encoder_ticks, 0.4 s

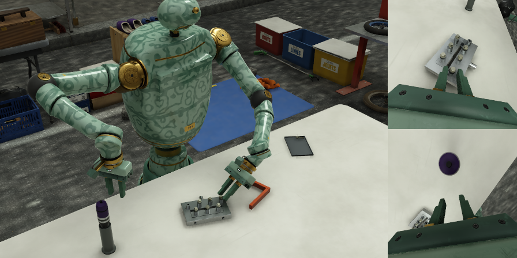R joints 36 106 -44 119 119 -83 -74, 328 -489 194, 0 0 -100, -90 -44 0, 32. L joints 60 7 -76 65 113 -58 132, 471 -130 52, -14 -76 -64, -98 17 0, 21. Torso joints 312. Base. Camera 1303 -1056 1132, -62 58 -54, 69 72 -1
2456,3249,1547,3397,3401,1108,1205,32,2735,2124,1183,2785,3328,1386,3551,21,312,0,0,2048

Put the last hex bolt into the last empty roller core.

2456,3249,1547,3397,3401,1107,1206,32,2773,2172,1176,2884,3325,1375,3634,21,312,0,0,2048
